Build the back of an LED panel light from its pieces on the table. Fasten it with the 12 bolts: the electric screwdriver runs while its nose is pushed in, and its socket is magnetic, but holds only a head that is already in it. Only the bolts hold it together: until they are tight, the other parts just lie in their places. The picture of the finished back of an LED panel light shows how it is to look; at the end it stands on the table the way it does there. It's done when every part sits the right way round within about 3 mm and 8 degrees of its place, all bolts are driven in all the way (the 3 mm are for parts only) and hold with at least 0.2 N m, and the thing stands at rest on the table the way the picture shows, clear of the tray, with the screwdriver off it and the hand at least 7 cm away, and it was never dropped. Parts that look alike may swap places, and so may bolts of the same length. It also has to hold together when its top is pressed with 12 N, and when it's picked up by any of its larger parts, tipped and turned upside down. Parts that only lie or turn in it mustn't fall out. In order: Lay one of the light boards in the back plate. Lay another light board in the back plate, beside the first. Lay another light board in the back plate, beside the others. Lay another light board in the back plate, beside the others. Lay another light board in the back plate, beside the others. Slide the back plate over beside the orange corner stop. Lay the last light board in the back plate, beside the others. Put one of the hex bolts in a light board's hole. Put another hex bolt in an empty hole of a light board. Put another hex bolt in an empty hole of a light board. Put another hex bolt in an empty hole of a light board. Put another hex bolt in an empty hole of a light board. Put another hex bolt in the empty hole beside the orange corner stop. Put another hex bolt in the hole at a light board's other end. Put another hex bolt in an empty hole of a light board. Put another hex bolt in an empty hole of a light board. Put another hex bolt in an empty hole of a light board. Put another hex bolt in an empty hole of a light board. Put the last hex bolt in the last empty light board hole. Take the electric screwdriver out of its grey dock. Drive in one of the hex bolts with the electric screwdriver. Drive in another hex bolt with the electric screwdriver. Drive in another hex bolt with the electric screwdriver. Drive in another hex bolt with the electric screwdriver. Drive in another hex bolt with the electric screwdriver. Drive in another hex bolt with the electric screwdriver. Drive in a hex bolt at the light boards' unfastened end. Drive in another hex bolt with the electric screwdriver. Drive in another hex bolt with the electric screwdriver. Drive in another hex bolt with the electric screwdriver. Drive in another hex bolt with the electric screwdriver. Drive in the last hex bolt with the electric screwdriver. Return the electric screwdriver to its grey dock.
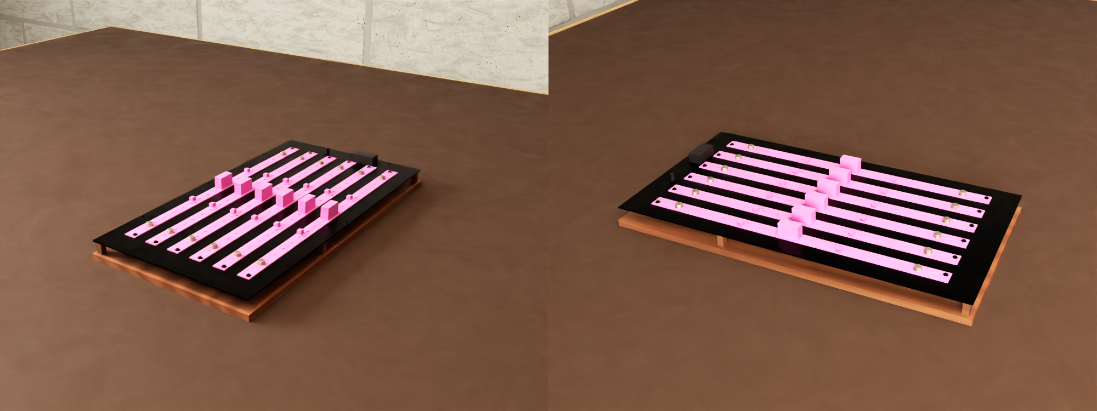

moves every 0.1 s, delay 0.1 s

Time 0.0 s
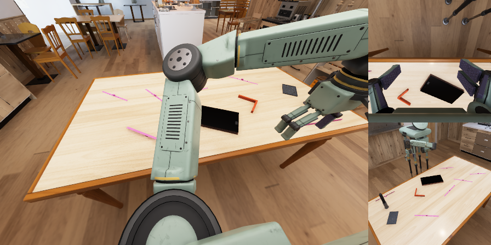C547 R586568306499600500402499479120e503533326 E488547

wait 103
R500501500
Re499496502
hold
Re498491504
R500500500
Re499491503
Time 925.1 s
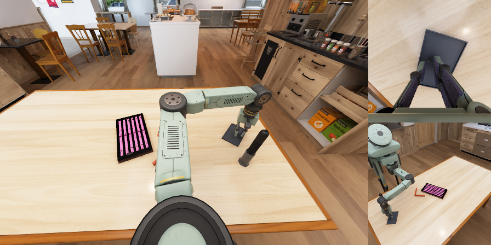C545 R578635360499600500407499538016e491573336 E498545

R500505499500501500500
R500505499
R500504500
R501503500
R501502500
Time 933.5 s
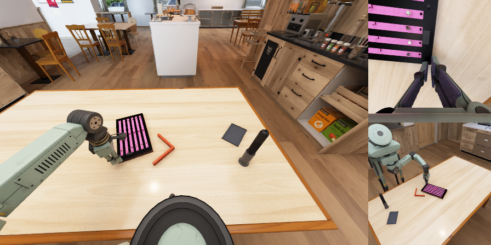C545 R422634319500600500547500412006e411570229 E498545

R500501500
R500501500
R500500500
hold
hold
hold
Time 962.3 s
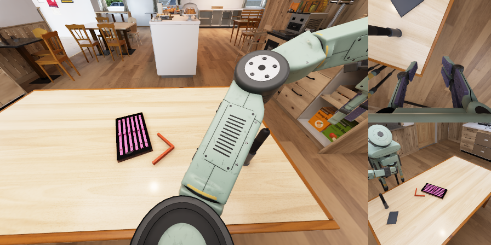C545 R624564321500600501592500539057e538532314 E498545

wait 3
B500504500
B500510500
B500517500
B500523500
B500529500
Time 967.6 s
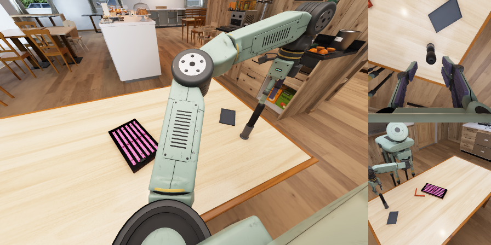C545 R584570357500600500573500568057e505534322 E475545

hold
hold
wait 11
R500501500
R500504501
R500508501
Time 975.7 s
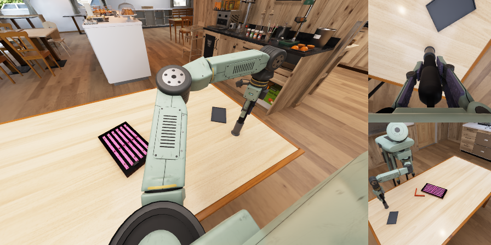C546 R571602364500600500568500573031e488549328 E474545

R500479501
R500468501
R501461500
R500459498
R495464497
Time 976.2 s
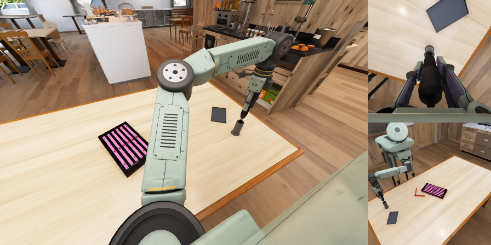C546 R571587364500600500568500573031e491542324 E474545

R487470497
R474480495e477494497
R463488491e463503501
R457495489
R454497488
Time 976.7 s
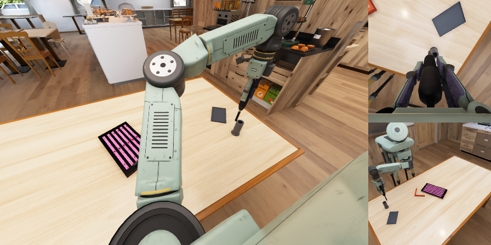C546 R558576360500600501569499573031e477539323 E474545

R453498488
R452500488
R451501488e455504486
R452500486
R452501485
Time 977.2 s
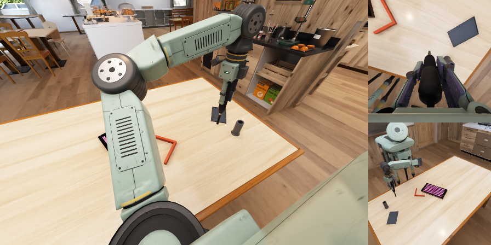C546 R535576355500600501568499573031e456539317 E474545

R452503485
R452504488
R451504490e462512477
R452505490e464510474
R453506488
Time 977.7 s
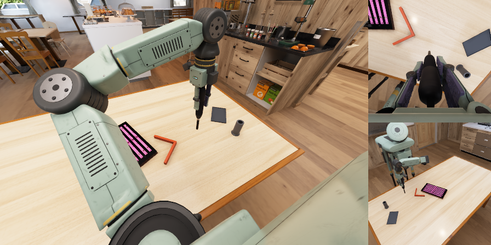C546 R507578348500600501568499573031e430544302 E474545

R454507486
R455507485
R456509486
R457510488
R457513490e477509465
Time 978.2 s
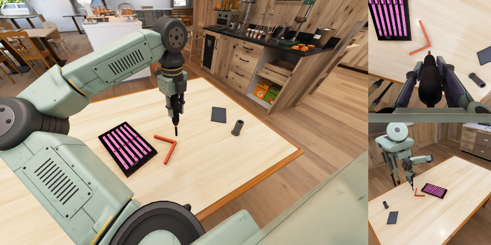C546 R482583340500600501568499573031e414551286 E474545

R456514491e481498457
R455514490e483498457
R455514490
R462514492
R471514494e491507476
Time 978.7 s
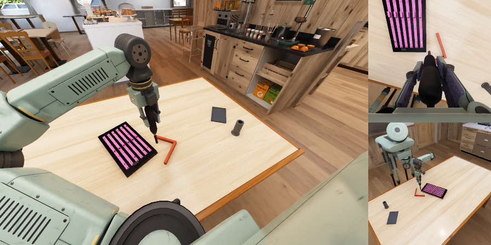C546 R458591335500600501568500573031e404555266 E474545

R484510496e497497482
R493507497e500492488
R498505499
hold
hold
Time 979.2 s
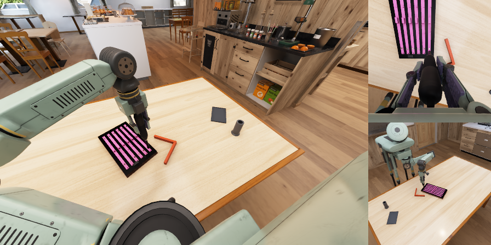C546 R452596334499600500568500573031e403553260 E474545

hold
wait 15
R499499500
R497500501
R496500503
R495500504
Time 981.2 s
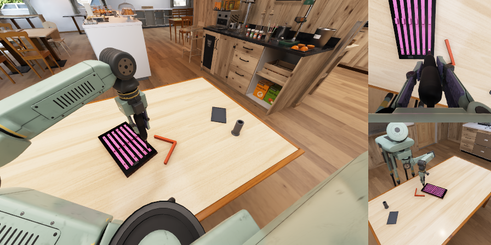C546 R451596335500600500568500573031e403554261 E474545

R496500504
R498500502
R499500501
hold
hold
hold
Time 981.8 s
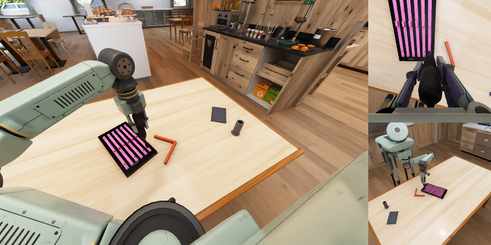C546 R450597336500600500568500573031e403554261 E474545

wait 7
R501499500
R501500500
R500500500
R499500500
R500500500
R500500500
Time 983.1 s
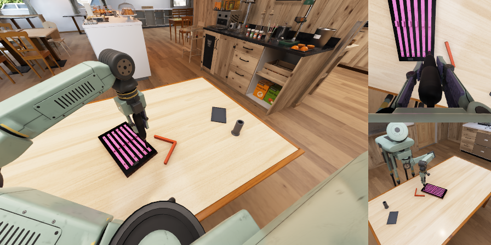C546 R450597336500600500568500573031e403554261 E474545

R500500500
hold
hold
hold
hold
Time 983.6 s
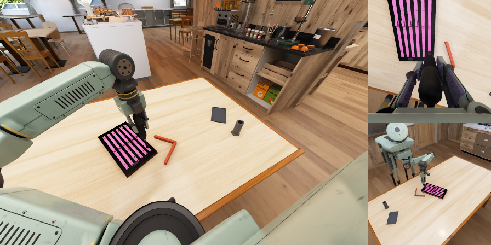C546 R450597336500600500568500573031e403554261 E474545

hold
hold
hold
hold
hold
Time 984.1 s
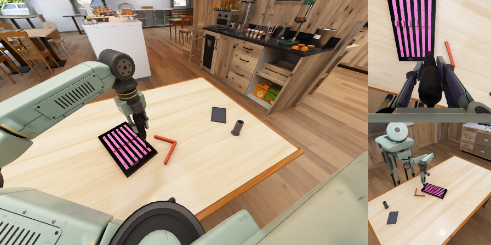C546 R450597336500600500568500573031e403554261 E474545

R500500499
hold
hold
R500500499
hold
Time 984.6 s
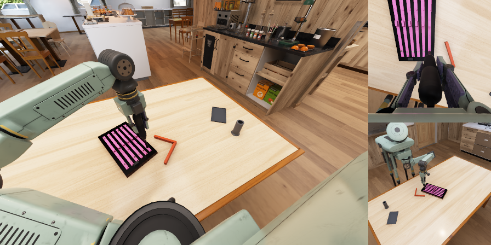C546 R450597336500600501568500573031e403554260 E474545

R501500499
hold
hold
R501500500
R501500501
